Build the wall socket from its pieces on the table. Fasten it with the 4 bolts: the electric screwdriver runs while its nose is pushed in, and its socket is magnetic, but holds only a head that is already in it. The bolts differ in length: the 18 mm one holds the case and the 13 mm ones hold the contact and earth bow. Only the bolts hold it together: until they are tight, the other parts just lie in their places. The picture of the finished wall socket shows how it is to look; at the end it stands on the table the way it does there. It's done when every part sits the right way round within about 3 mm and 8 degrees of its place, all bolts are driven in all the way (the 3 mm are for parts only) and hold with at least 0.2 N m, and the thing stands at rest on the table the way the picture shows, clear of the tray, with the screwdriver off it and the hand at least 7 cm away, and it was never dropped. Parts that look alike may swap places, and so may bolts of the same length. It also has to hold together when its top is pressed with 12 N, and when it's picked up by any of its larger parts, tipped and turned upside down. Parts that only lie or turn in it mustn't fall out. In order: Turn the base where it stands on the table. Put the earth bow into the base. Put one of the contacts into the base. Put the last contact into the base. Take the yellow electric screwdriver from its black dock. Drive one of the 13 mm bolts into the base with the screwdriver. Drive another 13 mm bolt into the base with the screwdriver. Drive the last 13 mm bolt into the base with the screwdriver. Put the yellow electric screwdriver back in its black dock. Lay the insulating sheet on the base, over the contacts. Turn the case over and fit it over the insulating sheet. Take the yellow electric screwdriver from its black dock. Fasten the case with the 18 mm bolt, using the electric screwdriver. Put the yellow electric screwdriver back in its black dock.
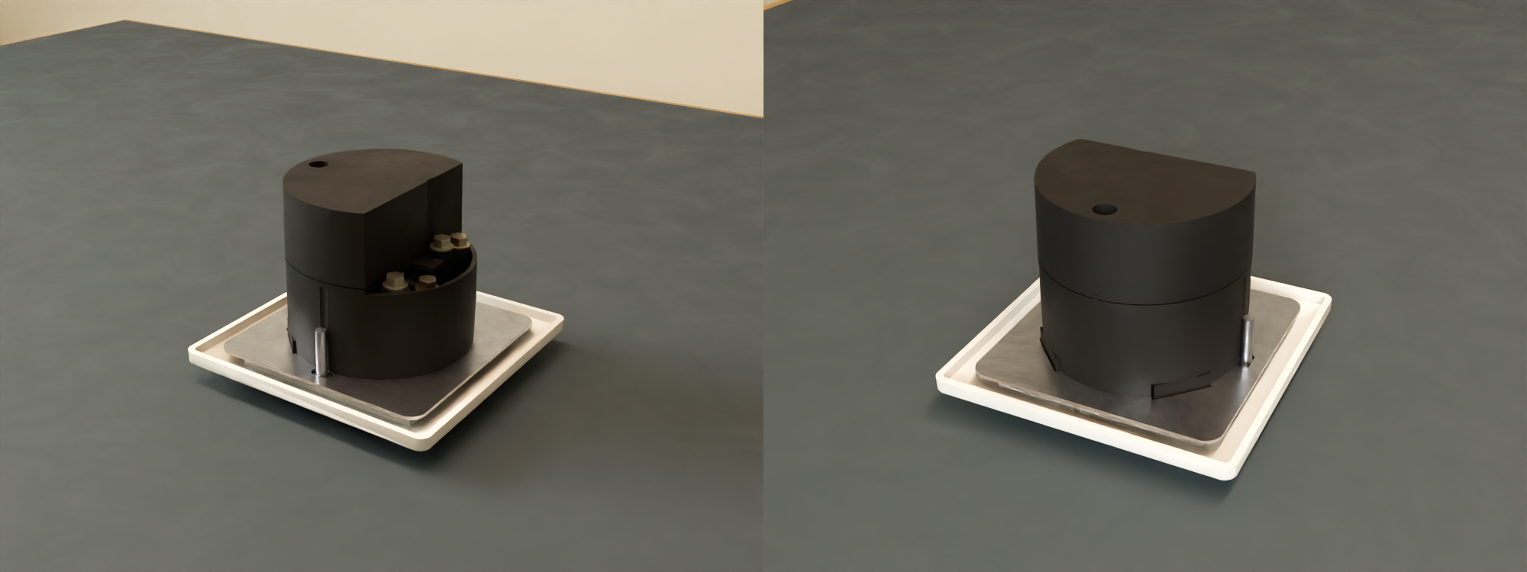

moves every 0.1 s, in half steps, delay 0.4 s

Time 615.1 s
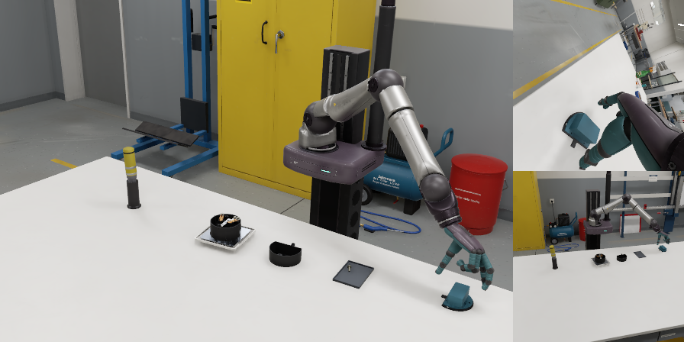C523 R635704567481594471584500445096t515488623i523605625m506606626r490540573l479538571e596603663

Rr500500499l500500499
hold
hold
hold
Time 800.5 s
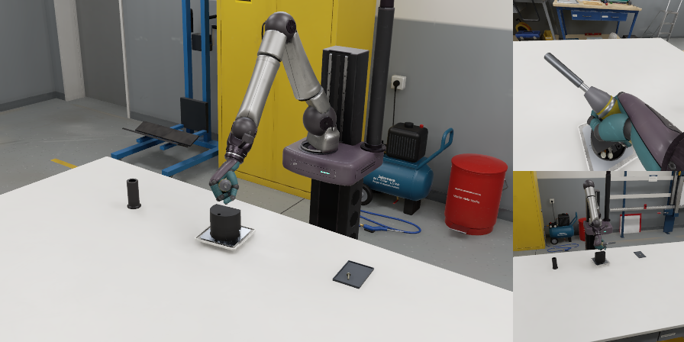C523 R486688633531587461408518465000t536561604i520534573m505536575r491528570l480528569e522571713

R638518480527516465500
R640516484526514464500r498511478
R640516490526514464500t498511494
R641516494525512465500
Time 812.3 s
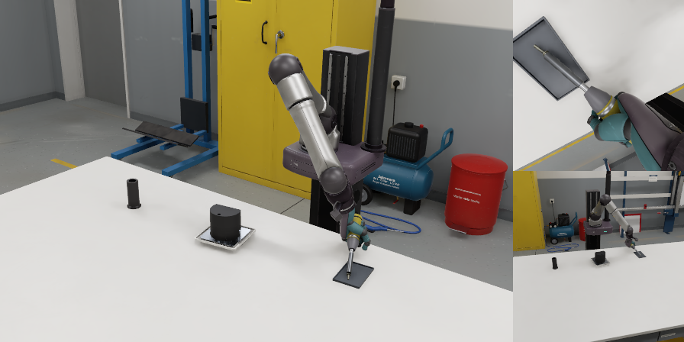C523 R588711623587548492455585529000t535562604i520534573m506536575r491528570l480528569e523595669

R497500494r499511480
R497500494m500507476
R498498496
hold
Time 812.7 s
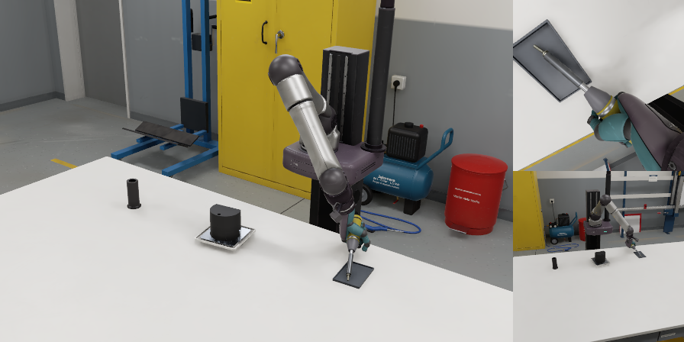C523 R588711621587548492455585529000t535562604i520534573m505536575r491528570l480528569e523595668

R499496499
hold
hold
hold
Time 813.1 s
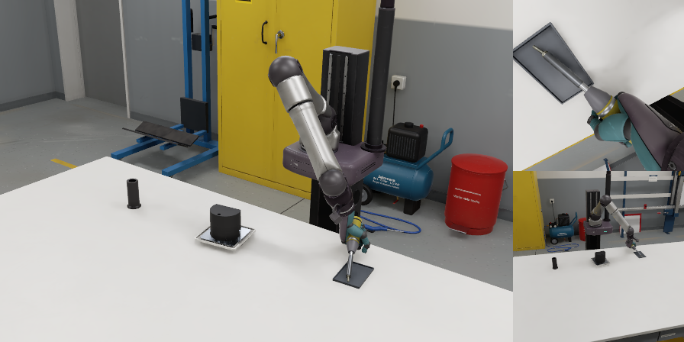C523 R588712620587548492455585529000t535562604i520534573m505536575r491528570l480528569e523596667

Rl497513478
hold
hold
Rm501507476
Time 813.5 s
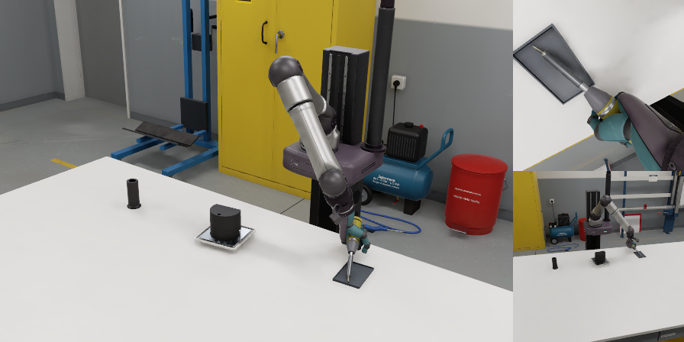C523 R588712620587548492455585529000t535562604i520534573m505536575r491528570l480528569e523596667

hold
R499494504l498513478
R499492504e492502503
R500488506
R500484508
R502482513500500500500
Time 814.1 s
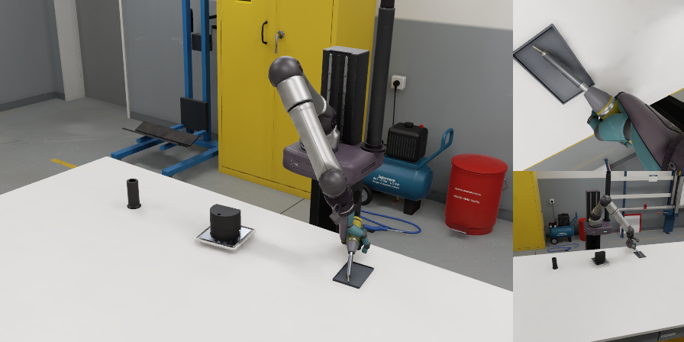C523 R588712620587548492455585529000t535562604i520534573m506536575r491528570l480527569e523596667

R500480517m500507476
R503480520
R503482517
R503486514i501510481
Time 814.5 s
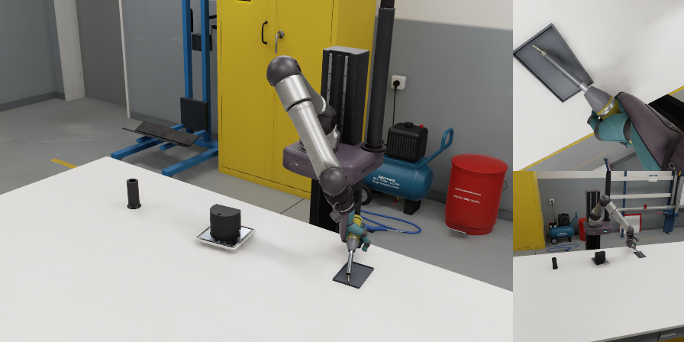C523 R588710620587548492455585529000t535562604i520534573m506536575r491528570l480528569e522596668

R500490508
hold
Rt499511493
hold
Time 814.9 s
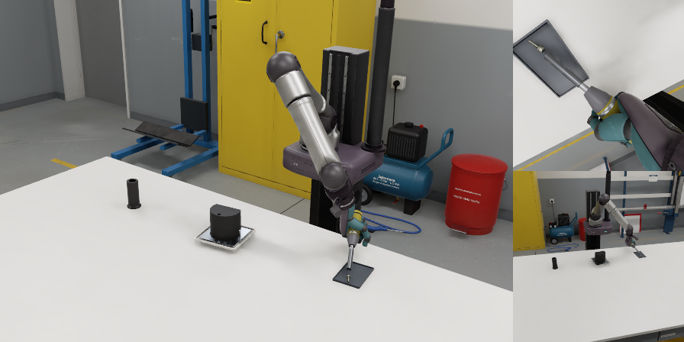C523 R588708623587548493456585529000t535562604i520534573m506536575r491528570l480528569e522593670

hold
hold
hold
hold
Rm499507476
hold
hold
Ri502510480
hold
Rt498511493m500507476
hold
hold
Rl497513479
hold
hold
hold
hold
Rl498513478
Rm501507476
Rr498511479
hold
hold
hold
hold
hold
Rm500507476
Rl497513478
hold
hold
hold
hold
hold
hold
Rl498513478
hold
Rr499511480
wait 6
Rm499507476
hold
hold
hold
hold
Rm500507476
hold
hold
hold
R497500503500498506500
R496506502500496508500
R493514499502492513500
R490520496503490517500
R489520495505490515500
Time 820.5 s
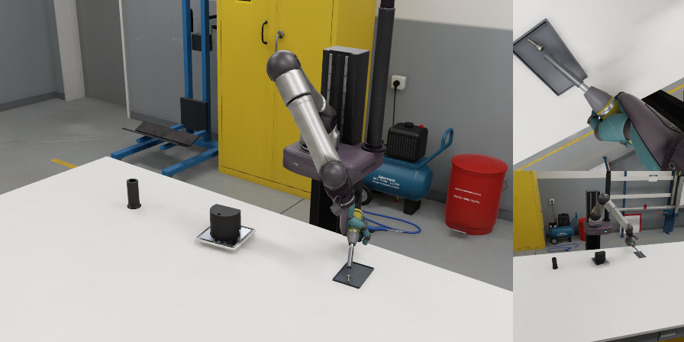C523 R588707624587548493456585529000t535562604i520535573m505536575r491528570l480528569e522593671

R491516495l497513477
Rm501507476
hold
R499498501
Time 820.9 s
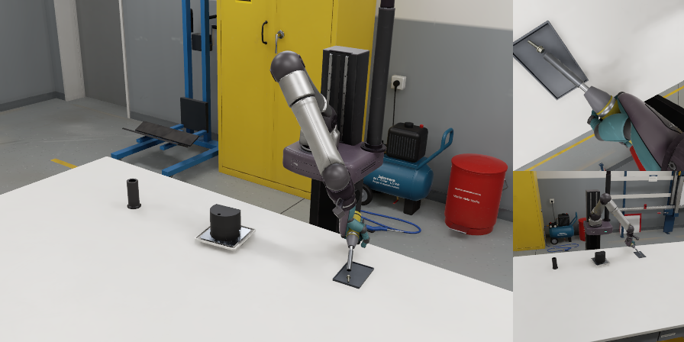C523 R587709623585552496451582528000t535562604i520535573m505536575r491528570l480528569e525593669

hold
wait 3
Rm500507476l498513478
hold
R500498500
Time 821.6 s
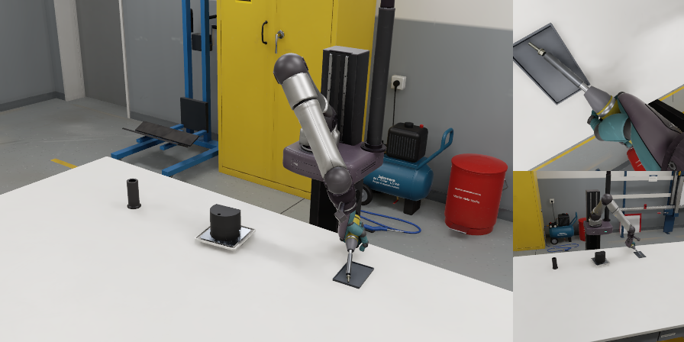C523 R586712622583556499447580528000t535562604i520535573m506536575r491528570l480528569e527594667

hold
R500498497
hold
R500498497
R498498496
R497500494
R497500494
R497500494
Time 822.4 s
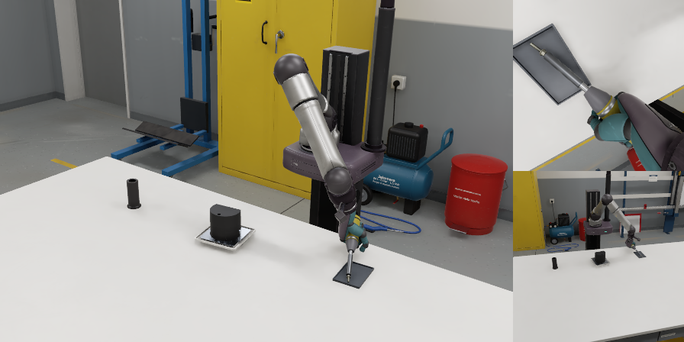C523 R586712622583556499447580528000t535562604i520535573m506536575r491528570l480528569e527594667

R500500494
R500500494
R498500496
R497498494
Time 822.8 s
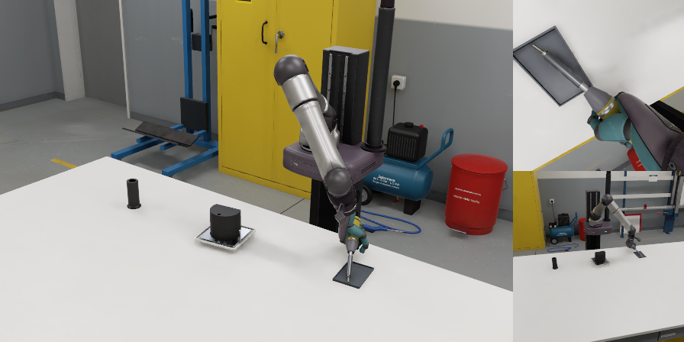C523 R586712621583556499447580528000t535562604i520535573m506536575r491528570l480528569e527595666

R496498496499500501500
R497498494
hold
Rm499507476
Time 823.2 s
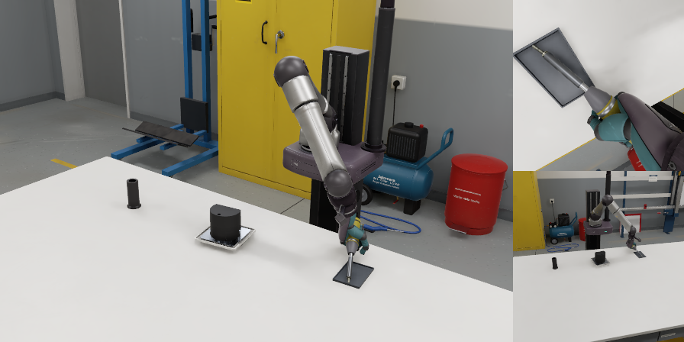C523 R586713619583556499447580528000t535562604i520535573m506536575r491528570l480528569e527596665

R497498497t499511494
hold
hold
Rl497513478
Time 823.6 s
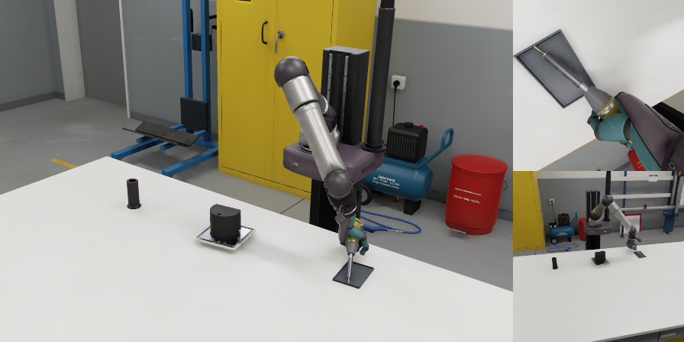C523 R586713619583556499446580528000t535562604i520535573m505536575r491528570l480528569e527596665

Rm500507476
hold
Rt498512492
R496496499l498513478
R496494499
R494490500m501507476
R496486502
R497482506
R497480511
R500478517
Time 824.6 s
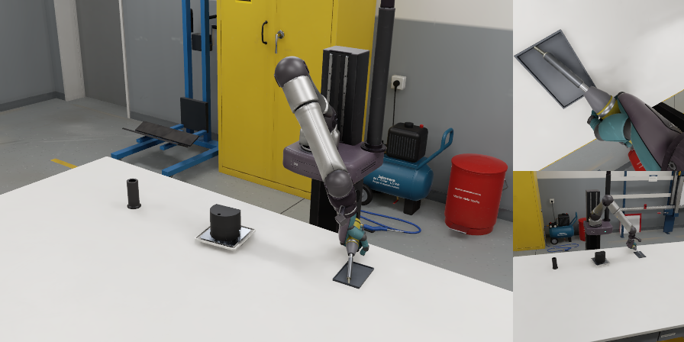C523 R586713619583556499446580528000t535562604i519535573m505536575r491528570l480527569e527596665

R502480521
R502482518r498511479
R502486513
hold
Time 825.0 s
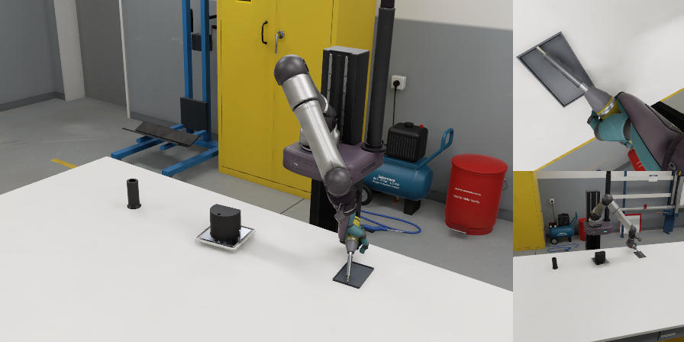C523 R586711619583556499447580528000t535562604i520535573m506536575r491528570l480527569e527594666

R500494506m500507476
hold
hold
hold
